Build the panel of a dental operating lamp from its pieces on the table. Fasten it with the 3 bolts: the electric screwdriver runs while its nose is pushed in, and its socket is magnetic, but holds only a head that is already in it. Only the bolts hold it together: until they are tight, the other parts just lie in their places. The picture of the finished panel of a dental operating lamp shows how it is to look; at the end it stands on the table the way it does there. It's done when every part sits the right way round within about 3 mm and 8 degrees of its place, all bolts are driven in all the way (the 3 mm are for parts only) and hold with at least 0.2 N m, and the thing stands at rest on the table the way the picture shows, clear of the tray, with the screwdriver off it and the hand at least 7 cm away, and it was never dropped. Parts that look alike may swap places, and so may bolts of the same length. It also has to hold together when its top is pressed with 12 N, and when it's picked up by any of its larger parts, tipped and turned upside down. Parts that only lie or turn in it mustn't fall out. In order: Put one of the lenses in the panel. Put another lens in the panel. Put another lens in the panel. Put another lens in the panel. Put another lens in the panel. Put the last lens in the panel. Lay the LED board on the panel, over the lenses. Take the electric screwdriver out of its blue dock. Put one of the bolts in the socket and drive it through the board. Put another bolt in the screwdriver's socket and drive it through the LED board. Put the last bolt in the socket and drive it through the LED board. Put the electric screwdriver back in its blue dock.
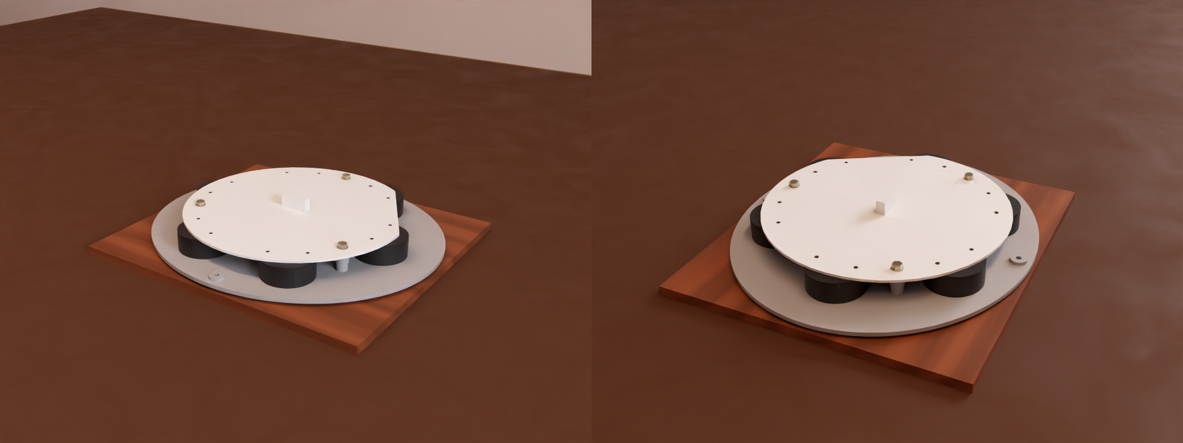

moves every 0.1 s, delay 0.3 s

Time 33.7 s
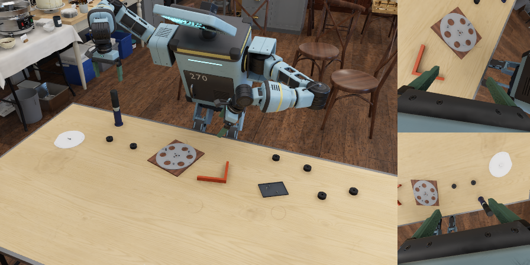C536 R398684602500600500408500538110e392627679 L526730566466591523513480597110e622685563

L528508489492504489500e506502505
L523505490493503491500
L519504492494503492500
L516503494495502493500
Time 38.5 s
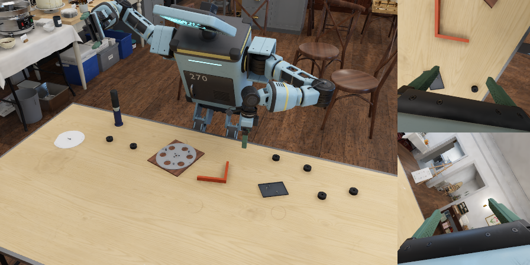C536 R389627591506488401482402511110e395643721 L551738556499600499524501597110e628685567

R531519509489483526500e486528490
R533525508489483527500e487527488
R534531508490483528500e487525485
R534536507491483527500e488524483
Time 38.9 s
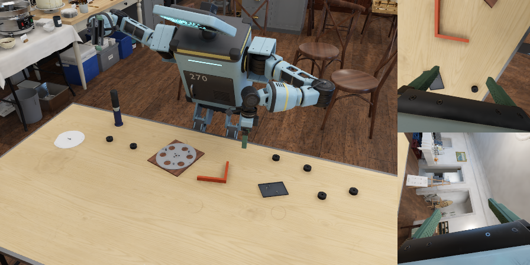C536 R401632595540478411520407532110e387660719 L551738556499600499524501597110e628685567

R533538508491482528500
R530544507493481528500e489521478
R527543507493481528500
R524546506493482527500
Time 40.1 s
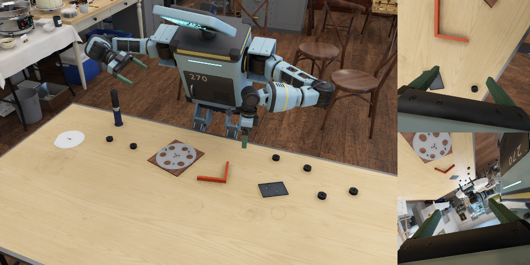C536 R432683603584545469544478587110e375680693 L551738556499600499524501597110e627686567

R488526498499488523500e499497479
R486523497500488523500
R483519496500489522500
R483515495500491520500e501494483
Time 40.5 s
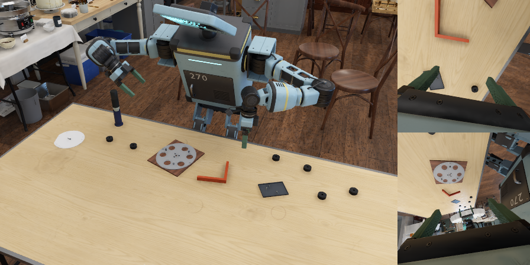C536 R429699603566573485528495596110e374680683 L551738556499600499524501597110e627685567

R483512495500492518500
R484509495500492517500
R485507496501493516500
R486503495501495515500e501493488
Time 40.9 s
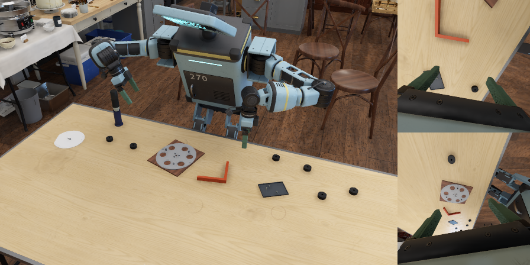C536 R422708601541591495512501599110e374679674 L551738556499600499524501597110e627685567

R487502495500496513500
R489501496500496511500
R491500497500496509500
R493500497500497507500
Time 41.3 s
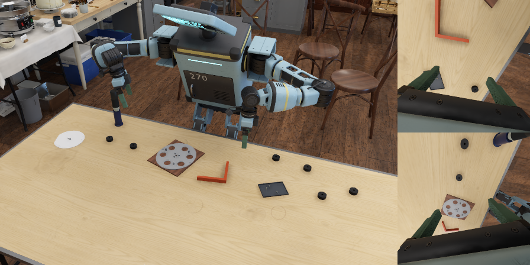C536 R415711599518598499501501600110e375677668 L551738556499600499524501597110e627685567

R494499498500499505500
R496499499500499504500
hold
hold
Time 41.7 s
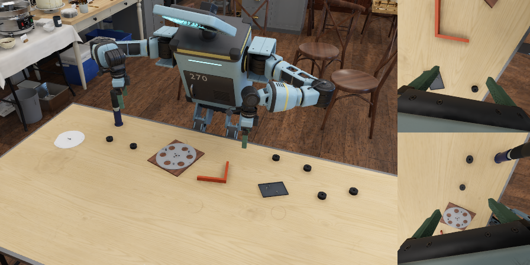C536 R411712598503600500495500600110e375675664 L551738556499600499524501597110e627685567

hold
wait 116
R500502500 L502501500500499500497
R501507500 L505503501500495500500
R503515500501500500490 L511507503500488500490
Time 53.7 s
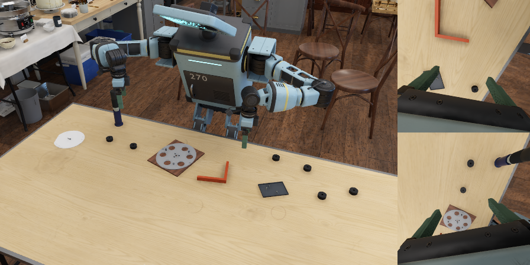C536 R410711597500600500495500600110e375675664 L551738556499600499524501597110e627685567

R506525499 L521512505500478500500
R507534498500500500483e500508500 L528517506501471500480
R508540499 L533520507501466500500
R509542499500500500490 L535522508500463500491
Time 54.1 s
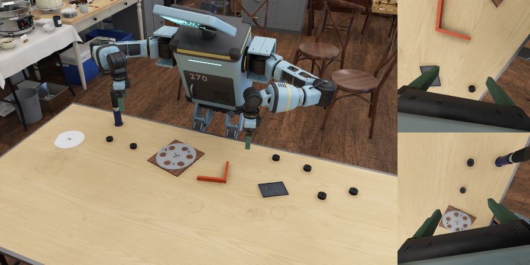C536 R411716597500600501495499600101e375676664 L554740557499600499511501599102e630685569

R510543499 L536522510500462500500
R510542498499500500490 L536521509500462500490
R509543499 L534520507500463500500
R509543500500500500491 L531519506500463500492
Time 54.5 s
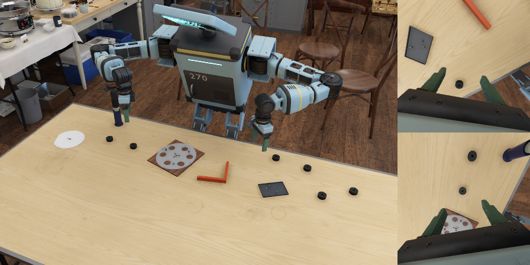C536 R415734597500600501495499600081e376682663 L569749560499600500458500591080e641684581

R508541499e503514492 L525516505500465500500
R506537498 L520516504500470500500
R504530498 L517519504500477500500
R502521499 L514517503500485499500
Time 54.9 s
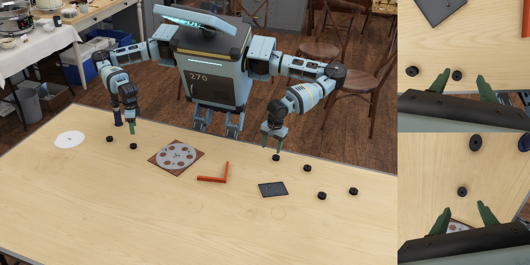C536 R419753596500600501495499600062e377689661 L584758562499600500416499554062e649680594

R501513500 L507511502500492499500
R500505500 L501505501500497500500
hold
hold
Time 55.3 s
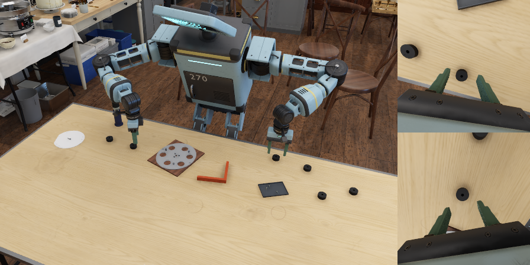C536 R421766596500600501495499600062e378695658 L590765564500600500403500525062e652678599

hold
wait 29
R500501500500501500503
R499502500500503500500
R497504500500506500490
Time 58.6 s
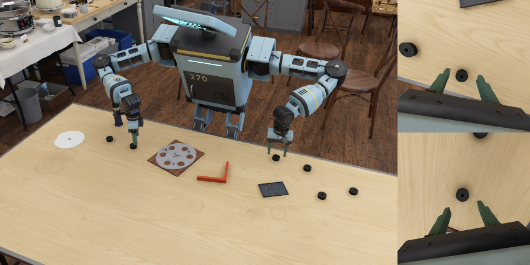C536 R420766596500600501495499600062e378695658 L590766564499600500403500524062e651678599

R494508500500512500500
R492512500500515500494
R492514500500514500500
R493514500500510500500
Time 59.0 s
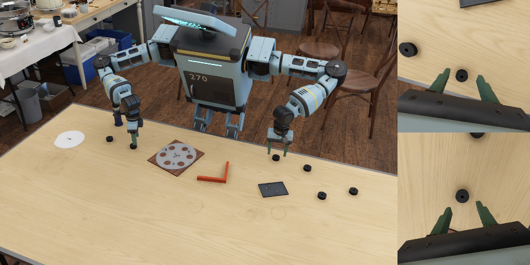C536 R420767596500600501502499600055e378695658 L590766564499600500403500524062e651678599

R495515500500505500500
R498514500
R499509500
R500503500500500500503
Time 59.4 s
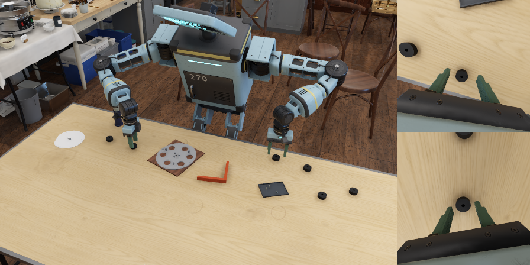C536 R416773595500600501520499598051e379698660 L590766564499600500403500524062e651678599

hold
R500500500500500500466
hold
hold
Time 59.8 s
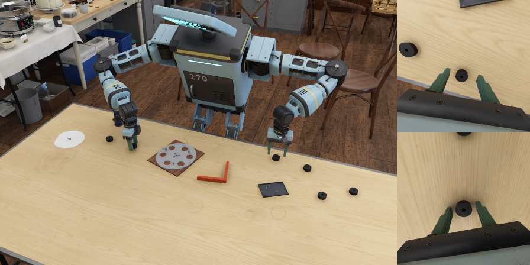C536 R416776596500600501521499598054e379700659 L590766564499600500403500524062e651678599

hold
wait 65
R500497500500501500500
R500490500
R504481499499504500500
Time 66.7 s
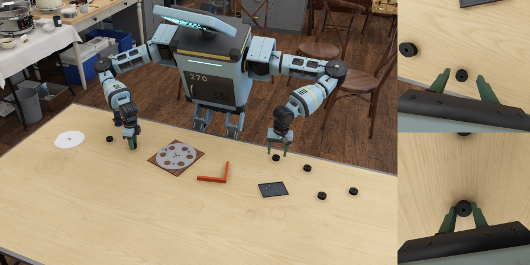C536 R416776596500600501521499598035e379700659 L590766564499600500403500524062e651678599

R511472496499510499500
R522473491499516499500e502493487
R535483484498522498500
R543492481498525498500
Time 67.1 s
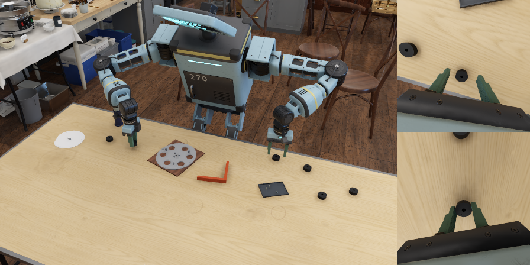C536 R418769595501600500529500596035e378697660 L590766564499600500403500524062e651678599

R544496480498526498500
R543496480498527497500
R542498481498528496500
R536499484498525497500e518509475
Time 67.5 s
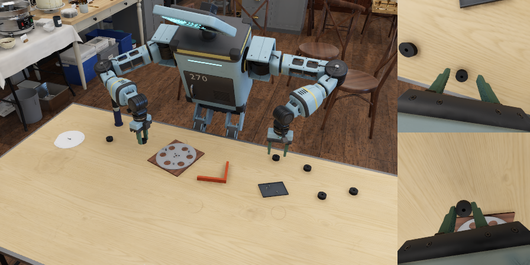C536 R433763588502600497557501582035e381698651 L590766564499600500403500524062e651678599

R527502489498518498500
R519505492499512498500
R515510495500507498500
R510510496
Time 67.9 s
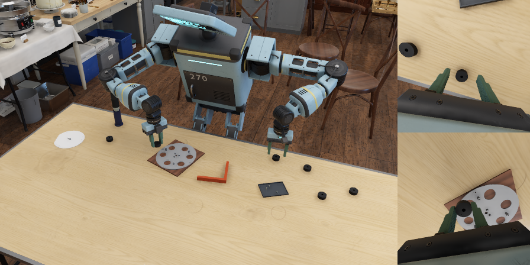C536 R449763580504600492583500555035e389704637 L590766564499600500403500524062e651678599

R505507499499501500500
hold
hold
hold
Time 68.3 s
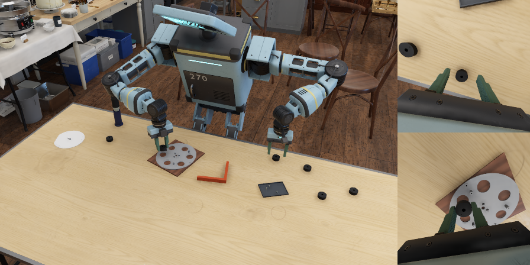C536 R455767578506599491588499547035e394707633 L590766564499600500403500524062e651678599

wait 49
R500503499500499500500
R499507497500498500500
R499511496500497500500
R500511498
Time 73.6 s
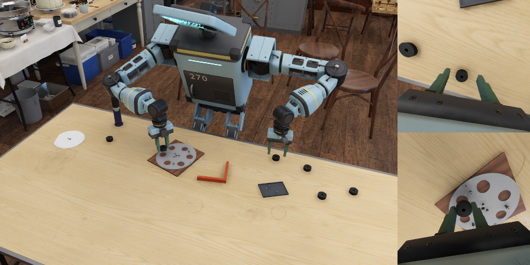C536 R455767578506599491588499547035e394707633 L590766564499600500403500524062e651678599

R500510499
R500509500
R500507500
R500504500
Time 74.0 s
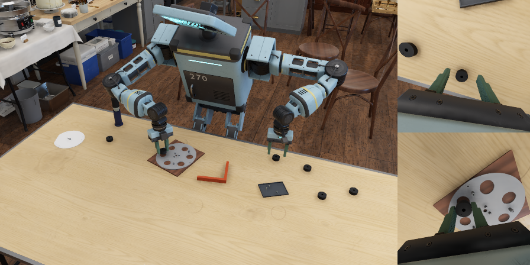C536 R455771577506599491587499550035e395709633 L590766564499600500403500524062e651678599

R500502500
R499502501
R499501501501500500500
R499502502502500501500
